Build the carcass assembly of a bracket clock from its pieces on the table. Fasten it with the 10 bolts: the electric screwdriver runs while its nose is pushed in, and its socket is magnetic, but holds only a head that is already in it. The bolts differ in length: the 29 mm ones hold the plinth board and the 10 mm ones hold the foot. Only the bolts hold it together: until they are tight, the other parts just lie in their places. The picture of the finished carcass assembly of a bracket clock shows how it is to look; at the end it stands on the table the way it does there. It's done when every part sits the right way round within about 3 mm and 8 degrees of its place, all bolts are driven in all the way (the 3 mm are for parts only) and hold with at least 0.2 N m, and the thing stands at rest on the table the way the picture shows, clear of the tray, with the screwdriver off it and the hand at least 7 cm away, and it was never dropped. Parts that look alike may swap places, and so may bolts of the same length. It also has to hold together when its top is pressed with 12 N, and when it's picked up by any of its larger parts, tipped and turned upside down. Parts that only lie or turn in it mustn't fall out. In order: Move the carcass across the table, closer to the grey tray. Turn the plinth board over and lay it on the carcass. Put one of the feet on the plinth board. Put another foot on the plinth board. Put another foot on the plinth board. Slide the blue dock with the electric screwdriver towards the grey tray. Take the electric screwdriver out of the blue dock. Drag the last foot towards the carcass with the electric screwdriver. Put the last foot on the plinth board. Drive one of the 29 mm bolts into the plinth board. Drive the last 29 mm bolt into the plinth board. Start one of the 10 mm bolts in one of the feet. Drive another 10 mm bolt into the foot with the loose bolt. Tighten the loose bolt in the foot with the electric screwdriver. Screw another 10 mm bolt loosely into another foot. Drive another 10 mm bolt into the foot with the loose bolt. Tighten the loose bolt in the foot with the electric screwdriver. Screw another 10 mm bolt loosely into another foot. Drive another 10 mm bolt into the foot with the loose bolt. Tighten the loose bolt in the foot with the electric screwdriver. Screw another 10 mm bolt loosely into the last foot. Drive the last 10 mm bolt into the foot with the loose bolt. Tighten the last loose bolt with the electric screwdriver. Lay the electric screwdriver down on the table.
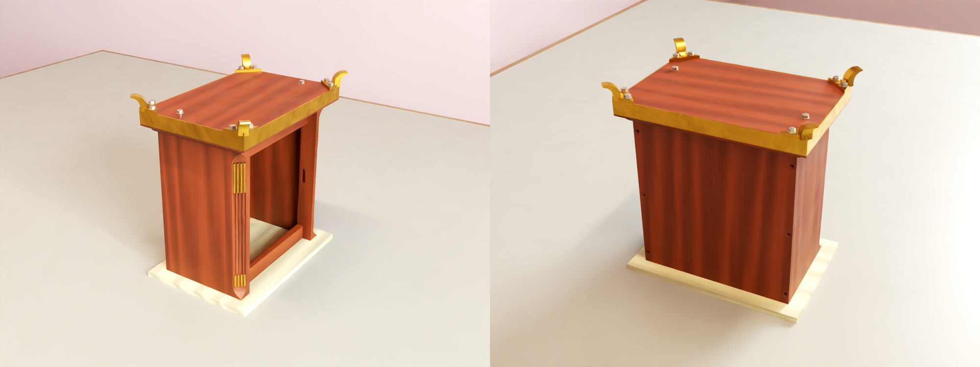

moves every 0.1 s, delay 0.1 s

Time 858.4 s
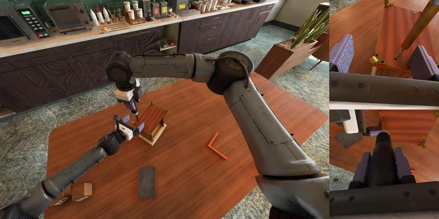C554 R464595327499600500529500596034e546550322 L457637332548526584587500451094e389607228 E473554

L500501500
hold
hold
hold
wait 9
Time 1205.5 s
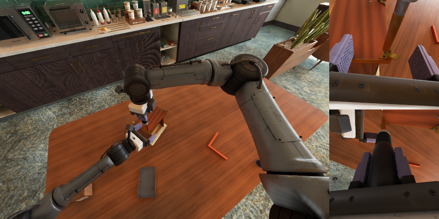C554 R477598315499600500529500596034e559554324 L476637317562526574577501436094e392616223 E473554

hold
hold
hold
hold
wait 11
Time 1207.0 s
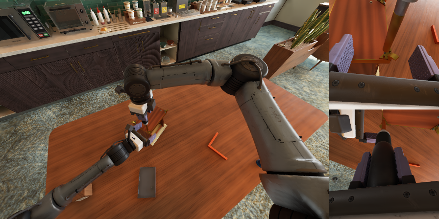C554 R477598315499600500529500596034e559554324 L476637317562526574577501436094e392616223 E473554

hold
hold
hold
R500503500
R500507500
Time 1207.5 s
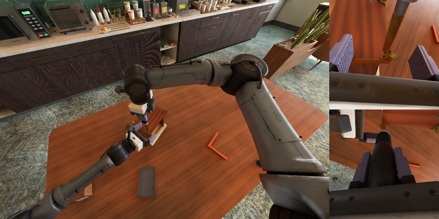C554 R477598315499600500529500596034e559554324 L476637317562526574577501436094e392616223 E473554

R500508500
R500505500
R500503500e500498500
R500502499
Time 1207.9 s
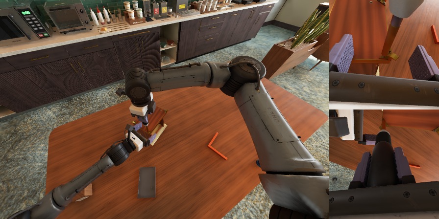C554 R477602315499600500529500596034e559555324 L476637317562526574577501436094e392616223 E473554

R500501499
hold
R499499500
R498499500
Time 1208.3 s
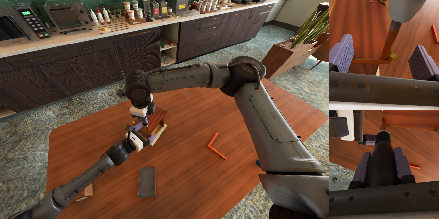C554 R477603315499600500529500596034e559555324 L476637317562526574577501436094e392617223 E473554

R499500500
R500502500
hold
hold
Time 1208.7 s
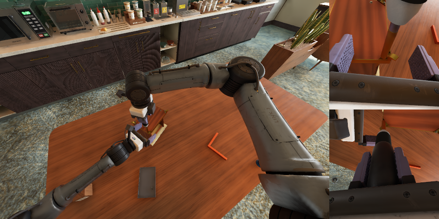C554 R477603315499600500529500596034e559556324 L476637317562526574577501436094e392617223 E473554

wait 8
R500502500
R500503500
R500504500
R500505500
hold
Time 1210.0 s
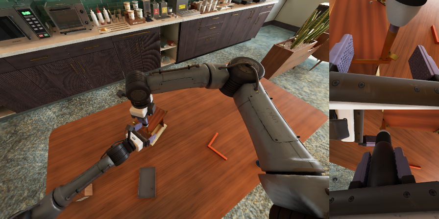C554 R477604315499600500529501596034e559556324 L476637317562526574577501436094e392617223 E473554

hold
hold
hold
hold
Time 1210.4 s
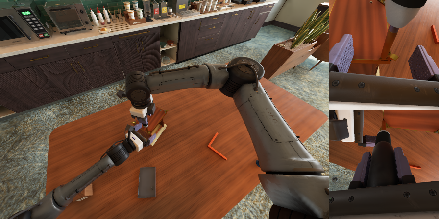C554 R477604315499600500529501596034e559556324 L476637317562526574577501436094e392617223 E473554

hold
hold
hold
hold
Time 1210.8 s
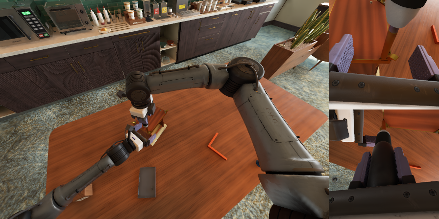C554 R477604315499600500529501596034e559556324 L476637317562526574577501436094e392617223 E473554

hold
hold
hold
hold
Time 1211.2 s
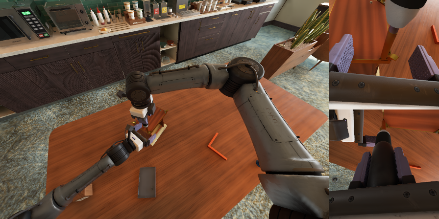C554 R477604315499600500529501596034e559556324 L476637317562526574577501436094e392617223 E473554

hold
hold
hold
hold
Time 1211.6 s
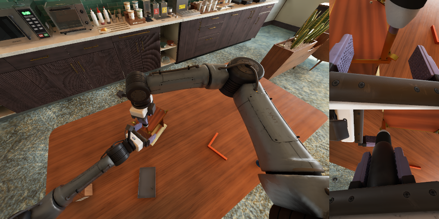C554 R477604315499600500529501596034e559556324 L476637317562526574577501436094e392617223 E473554

hold
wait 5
R500501500
R500498499
R500495499
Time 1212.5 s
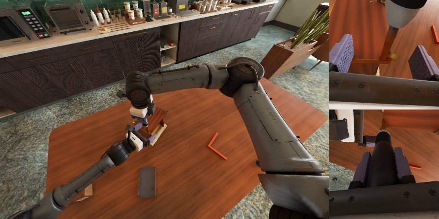C554 R477604315499600500529501596034e559556325 L476637317562526574577501436094e392617223 E473554

R500492499
R500487500
R500486500
R500488500
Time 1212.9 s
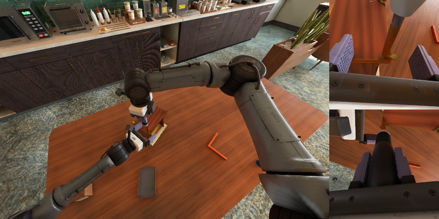C554 R477600315499600500529500596034e559555324 L476637317562526574577501436094e392617223 E473554

R500493500
hold
R500499500
hold
